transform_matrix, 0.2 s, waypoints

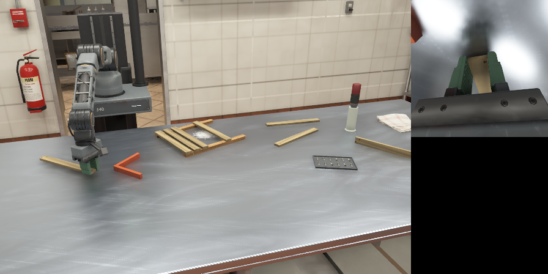R 659 -84 28, 1 0 -100, 74 -67 1, 27. Base. Camera 1878 52 638, -89 22 -40, 25 97 -2
matrix: 0.673 0.739 0.012 0.659 0.739 -0.673 0.002 -0.084 0.009 0.008 -1.000 0.028; gripper: 0.027
base: 0.000 0.000 0.000

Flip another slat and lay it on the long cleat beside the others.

matrix: 0.672 0.739 0.045 0.658 0.738 -0.674 0.033 -0.085 0.054 0.011 -0.998 0.068; gripper: 0.024
